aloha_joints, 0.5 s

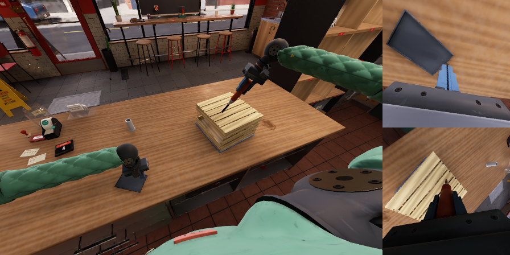R joints 34 87 -30 117 -73 74 -131, 624 -499 1139, 17 41 -89, 35 82 45, 30. L joints 64 44 -97 125 62 -79 -98, 521 95 818, -3 -4 -100, -4 -100 4, 2. Torso joints 758. Base. Head -21 46. Camera 136 -33 1518, 64 -25 -72, -36 -93 0
[1.121, 0.767, -1.688, 2.183, 1.081, -1.376, -1.714, 0.02, 0.596, 1.524, -0.521, 2.035, -1.281, 1.291, -2.284, 0.27, 0.758, 0.000, 0.000, 0.000, -0.371, 0.802]

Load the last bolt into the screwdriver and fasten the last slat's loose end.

[1.044, 0.675, -1.497, 2.093, 1.187, -1.414, -0.899, 0.00, 0.499, 1.496, -0.469, 2.085, -1.238, 1.113, -2.254, 0.19, 0.759, 0.000, 0.000, -0.001, -0.370, 0.802]
